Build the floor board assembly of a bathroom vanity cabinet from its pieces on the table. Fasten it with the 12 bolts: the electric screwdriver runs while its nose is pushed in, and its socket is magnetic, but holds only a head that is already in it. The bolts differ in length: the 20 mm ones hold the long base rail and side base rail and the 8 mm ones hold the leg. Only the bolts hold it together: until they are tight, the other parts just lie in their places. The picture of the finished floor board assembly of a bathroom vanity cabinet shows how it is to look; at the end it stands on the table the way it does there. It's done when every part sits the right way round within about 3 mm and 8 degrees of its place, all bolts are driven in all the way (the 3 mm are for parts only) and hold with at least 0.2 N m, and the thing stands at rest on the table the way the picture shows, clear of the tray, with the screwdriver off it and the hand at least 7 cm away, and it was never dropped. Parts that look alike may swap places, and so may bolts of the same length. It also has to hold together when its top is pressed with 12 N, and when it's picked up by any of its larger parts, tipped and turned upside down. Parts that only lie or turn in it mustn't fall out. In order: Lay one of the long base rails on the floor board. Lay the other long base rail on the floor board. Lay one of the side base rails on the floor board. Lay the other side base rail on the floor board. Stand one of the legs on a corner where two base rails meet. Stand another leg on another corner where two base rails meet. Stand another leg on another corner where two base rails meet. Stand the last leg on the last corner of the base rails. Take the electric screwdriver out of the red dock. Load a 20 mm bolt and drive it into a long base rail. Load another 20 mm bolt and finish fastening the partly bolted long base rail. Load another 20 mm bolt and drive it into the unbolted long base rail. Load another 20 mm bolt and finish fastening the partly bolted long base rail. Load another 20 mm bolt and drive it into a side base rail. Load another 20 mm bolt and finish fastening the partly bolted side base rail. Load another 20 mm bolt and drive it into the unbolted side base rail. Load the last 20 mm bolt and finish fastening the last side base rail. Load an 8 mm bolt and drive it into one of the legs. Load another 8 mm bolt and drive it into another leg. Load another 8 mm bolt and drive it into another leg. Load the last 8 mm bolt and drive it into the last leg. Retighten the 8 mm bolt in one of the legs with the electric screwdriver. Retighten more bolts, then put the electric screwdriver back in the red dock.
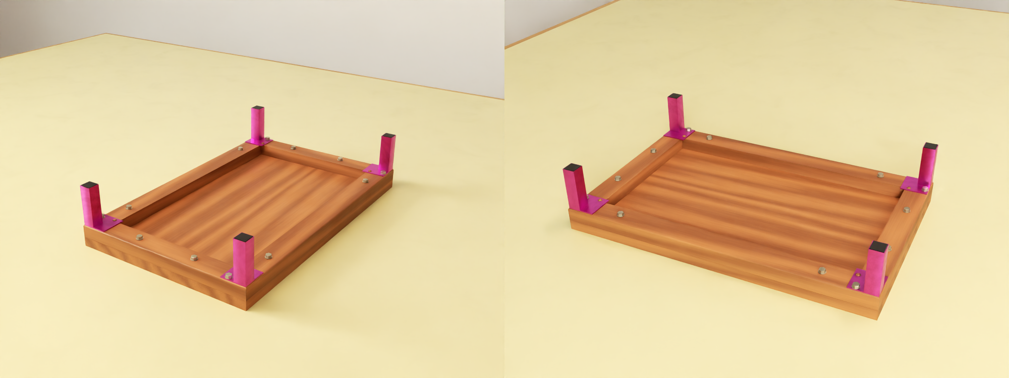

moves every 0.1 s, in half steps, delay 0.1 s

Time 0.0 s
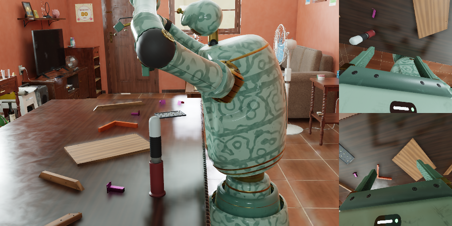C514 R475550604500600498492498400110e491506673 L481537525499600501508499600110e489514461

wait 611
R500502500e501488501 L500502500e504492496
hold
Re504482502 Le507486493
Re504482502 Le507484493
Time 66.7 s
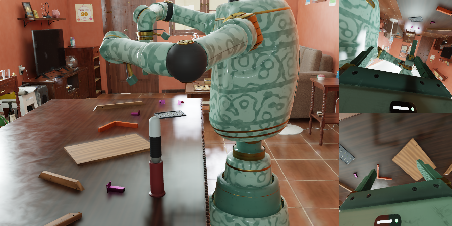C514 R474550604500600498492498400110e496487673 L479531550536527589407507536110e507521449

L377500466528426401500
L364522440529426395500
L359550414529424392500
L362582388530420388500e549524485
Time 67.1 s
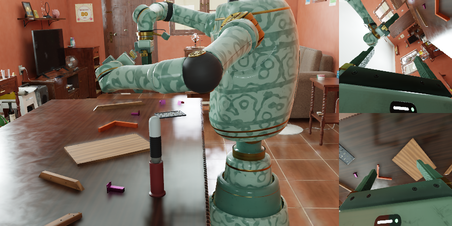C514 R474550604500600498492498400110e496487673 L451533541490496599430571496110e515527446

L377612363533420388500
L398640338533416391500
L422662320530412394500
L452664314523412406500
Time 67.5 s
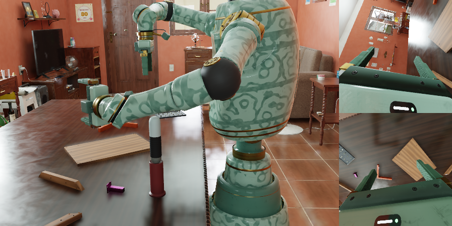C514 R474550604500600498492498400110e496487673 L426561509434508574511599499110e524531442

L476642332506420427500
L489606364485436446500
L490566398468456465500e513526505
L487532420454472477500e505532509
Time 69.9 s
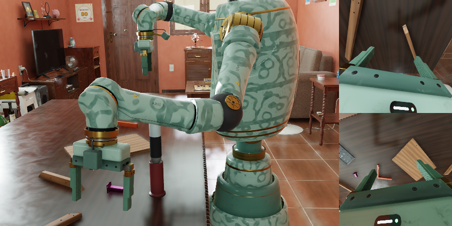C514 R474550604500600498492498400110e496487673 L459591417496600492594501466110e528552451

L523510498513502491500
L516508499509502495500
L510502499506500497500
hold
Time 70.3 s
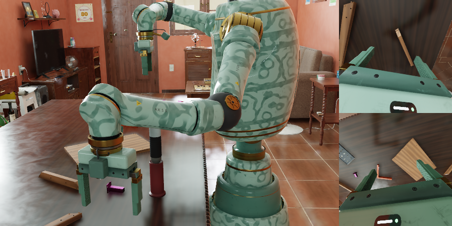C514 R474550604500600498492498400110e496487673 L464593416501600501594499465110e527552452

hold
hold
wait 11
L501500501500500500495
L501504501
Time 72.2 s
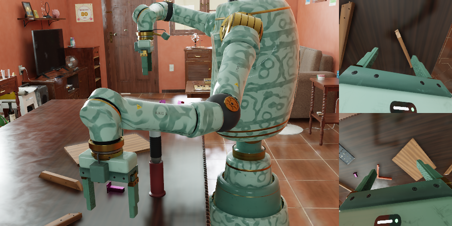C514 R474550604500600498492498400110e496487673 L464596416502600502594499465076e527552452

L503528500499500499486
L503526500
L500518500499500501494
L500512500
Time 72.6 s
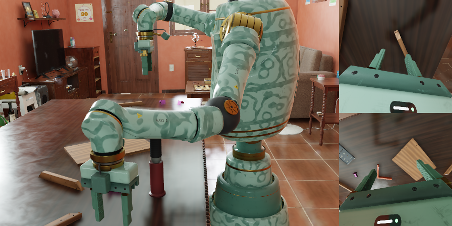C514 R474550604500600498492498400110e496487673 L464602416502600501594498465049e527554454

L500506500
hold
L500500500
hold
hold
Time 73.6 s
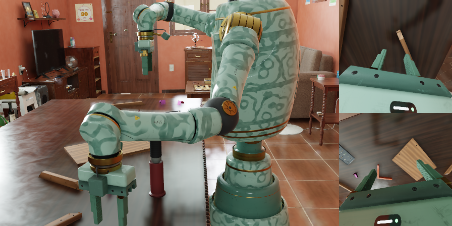C514 R475550604500600498490498401110e497487672 L461602416501600500593499464049e525555452

B505539460
B506545454
B506549450
B506550449
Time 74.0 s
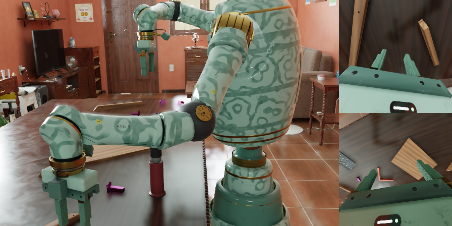C514 R475550599499600498479498402110e505487664 L441603414501600500588499453049e508555443

B506550449
B505545454
L501498501 B505539460
B504532468
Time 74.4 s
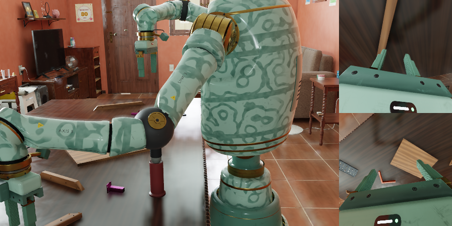C514 R476550591499600498463498407110e517487650 L411603414502600500580499440049e480555432

B502523477
B501512488
hold
hold
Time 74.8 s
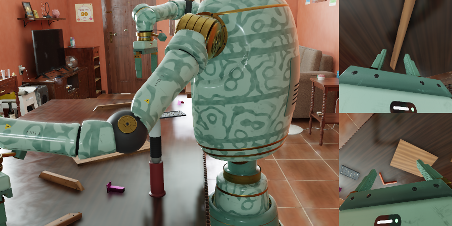C514 R475550588499600499458498409110e519487646 L401603416502600500576499435049e473555430

hold
hold
hold
hold
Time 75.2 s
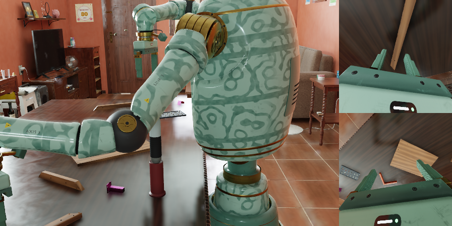C514 R475550589499600498458498409110e519487646 L401603416502600500576499435049e473555430

hold
hold
hold
hold
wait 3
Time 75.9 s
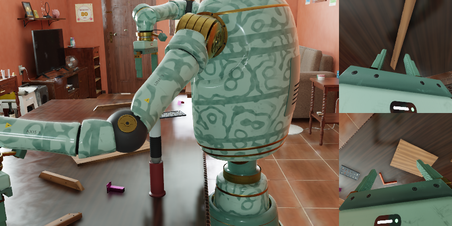C514 R475550589499600498458498409110e519487646 L401603416502600500576499435049e473555430

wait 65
L500500500500500500497
L501506499500500500507
L504518496500500500495
L506534492
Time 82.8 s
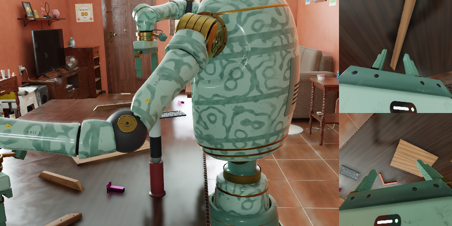C514 R475550589499600498458498409110e519487646 L401604416502600500576499435046e473555430

L506546492501500499497
L505550493
L504544496
L503532497
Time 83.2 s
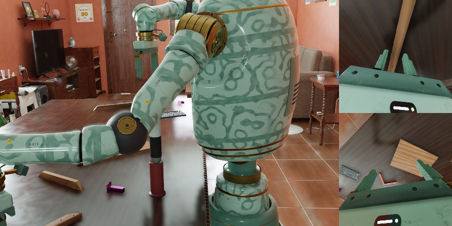C514 R475550589499600498458498409110e519487646 L402614414503600501576499435039e473557431

L500520497
L500512500
L500504500
hold
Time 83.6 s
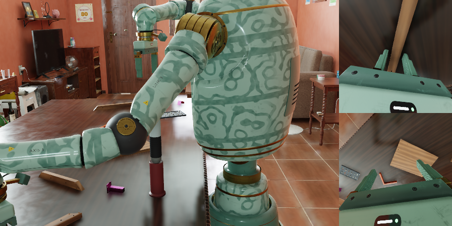C514 R475550589499600498458498409110e519487646 L402618414502600501576499435039e472557432

hold
L500498500500500500461
hold
hold
hold
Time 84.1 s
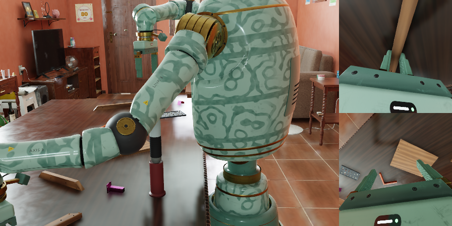C514 R475550589499600498458498409110e519487646 L402618414502600501576499435023e472557432

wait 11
L503498500
L501492501
L501482501
L501470501
L501460507
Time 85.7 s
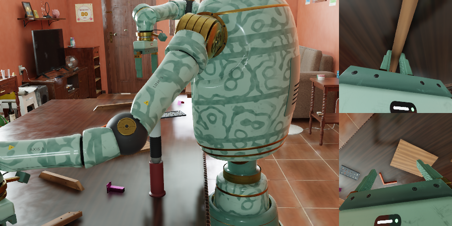C514 R475550589499600498458498409110e519487646 L402617414502600501576499435023e473557432

L503458524500502500500
L507462543500504500500
L513474564501504499500
L518484581501506499500e515526516
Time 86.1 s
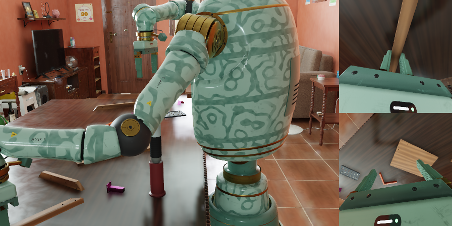C514 R475550589499600498458498409110e519487646 L403608419502600500575499434023e475558430

L518492594501506499500
L518494600501506499500
L520496599501508499500
L520498599501508499500e502520523
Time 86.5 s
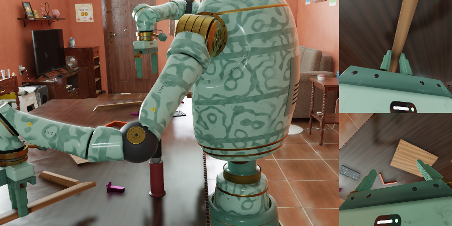C514 R475550589499600498458498409110e519487646 L406606439502600500572499431023e478563434

L521496597501506499500
L524496600501508499500
L523498599501508499500e493514528
L521500597503506500500
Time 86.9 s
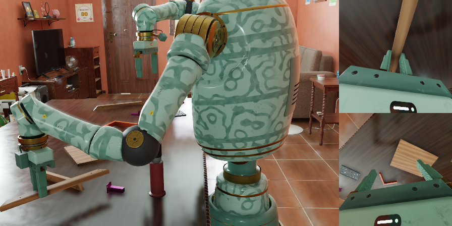C514 R475550589499600498458498409110e519487646 L411605460502600499568498427023e478566438

L520498599501506499500
L520496599501508499500
L521494600501508499500e475496529
L521492600503508500500
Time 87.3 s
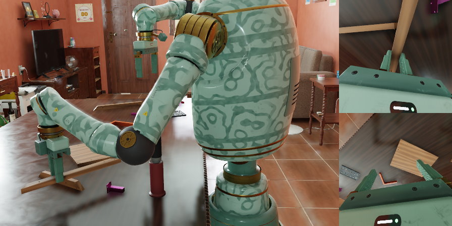C514 R475550589499600498458498409110e519487646 L415605481502600500564498423023e475569445

L518494597503506500500
L520496599500506500500e468498545
L520496599500508500500
L520494596501508499500
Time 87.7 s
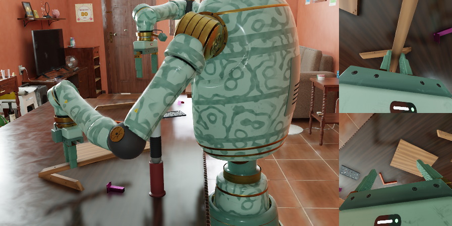C514 R475550589499600498458498409110e519487646 L419604503502600500560498420023e469568454

L521494597501506499500
L523496599501506501500
L523498599501508501500
L523496596501508499500e495502578
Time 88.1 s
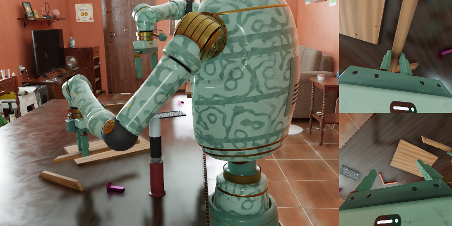C514 R475550589499600498458498409110e519487646 L424603524502600499556498417023e464568468

L521494594501506499500
L521494592501506501500
L519502583501506501500
L514510571501506501500
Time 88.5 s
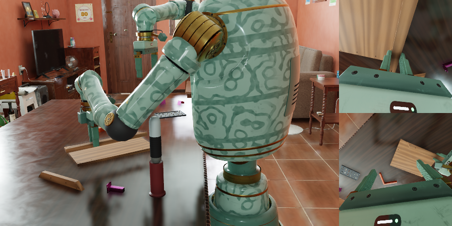C514 R475550589499600498458498409110e519487646 L428603545503600499552498414023e463567485

L509518551
L506520530
L504518513
L503514503501502499500
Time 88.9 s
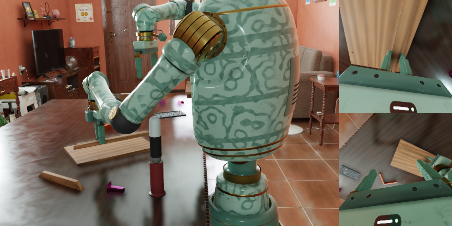C514 R475550589499600498458498409110e519487646 L430606557502600499549498413023e464566495

L501508499
hold
hold
hold
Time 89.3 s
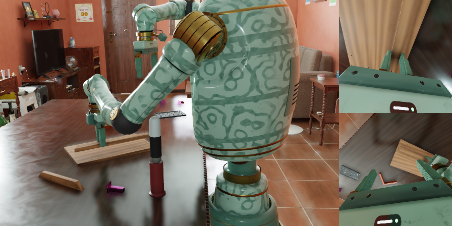C514 R475550589499600498458498409110e519487646 L431608557503600500549499413023e465566495

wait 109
L503502494
L508506488
L511510479e514516482
L515512472
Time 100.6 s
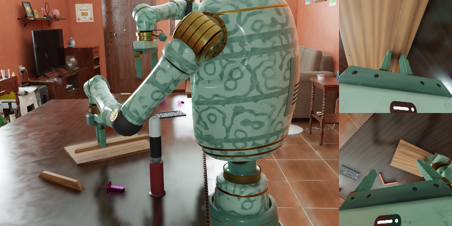C514 R475550589499600498458498409110e519487646 L431609556503600500549499413023e465567494

L516516470
R499498496 L497498500500500500500
hold
hold
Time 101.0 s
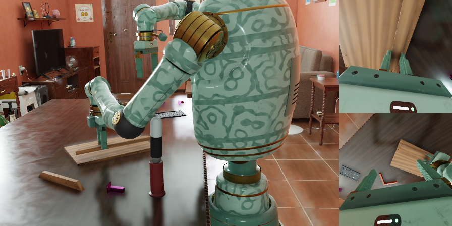C514 R475550589499600498458498409110e519487646 L432610554502600500549499413023e467569492

hold
hold
hold
hold
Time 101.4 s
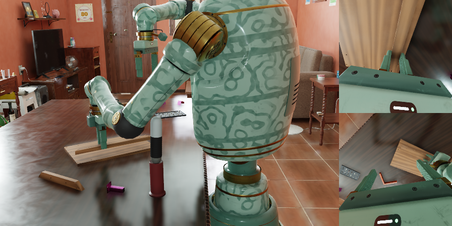C514 R475549589499600498458498409110e519487646 L432609554502600500549499413023e466569492

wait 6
L501500499
L503500497
L505500493
L506500492
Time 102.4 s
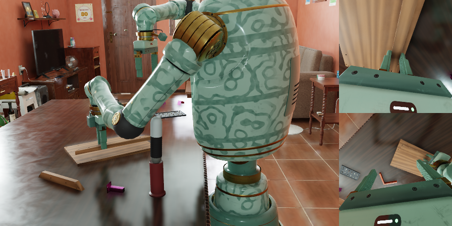C514 R475549589499600498458498409110e519487646 L432609554502600500549499413023e467569492

L506500492
L505500493
L505502493
L505502490
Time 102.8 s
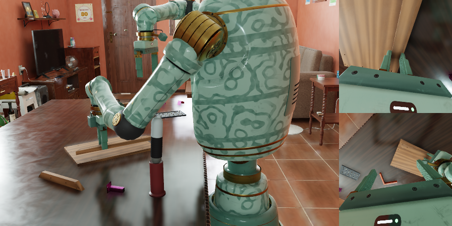C514 R476549589499600498458498409110e519487646 L433609553502600500549499413023e467569490

L505502490
L503502489
L502504487
R497498494 L497500497
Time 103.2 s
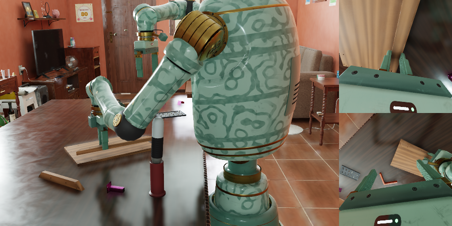C514 R476550590499600498458498409110e519487646 L433609552502600500548499413023e467570489

hold
L500498497
R500498497
hold
hold
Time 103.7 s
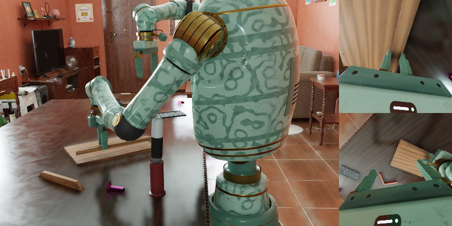C514 R475550589499600498458498409110e519487646 L433609552502600500549499413023e467570489

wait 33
L502498496
L502494496
L502496493
L503498492
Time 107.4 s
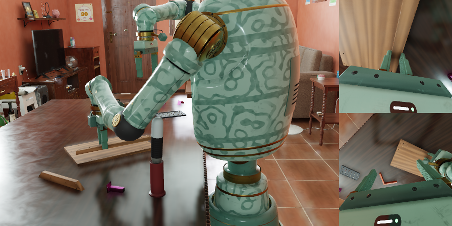C514 R475550589499600498458498409110e519487646 L433608552502600500549499413023e467570489

L505500490
L505500490
L505502490
L503502489
